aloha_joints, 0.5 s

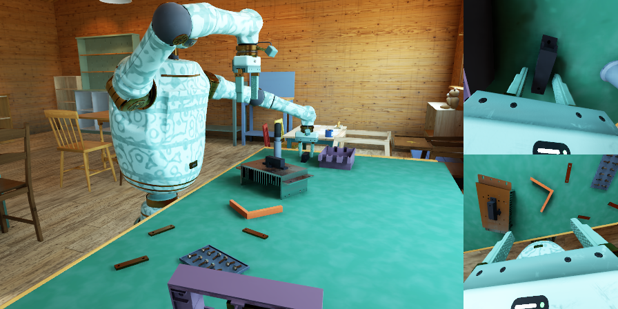R joints 134 26 -95 106 -94 111 -137, 405 -73 374, 0 0 -100, 0 -100 0, 110. L joints 70 69 -80 46 119 -83 89, 436 666 27, 0 1 -100, -100 -1 0, 48. Torso joints 279. Base. Camera 803 -1062 445, -41 88 -23, 91 41 -1
[1.217, 1.208, -1.394, 0.805, 2.076, -1.449, 1.562, 0.44, 2.339, 0.449, -1.663, 1.848, -1.640, 1.941, -2.393, 1.00, 0.279, 0.000, 0.000, 0.000]

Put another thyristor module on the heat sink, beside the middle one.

[1.217, 1.207, -1.394, 0.805, 2.074, -1.448, 1.562, 0.08, 2.339, 0.449, -1.663, 1.848, -1.640, 1.941, -2.393, 1.00, 0.279, 0.000, 0.000, 0.000]
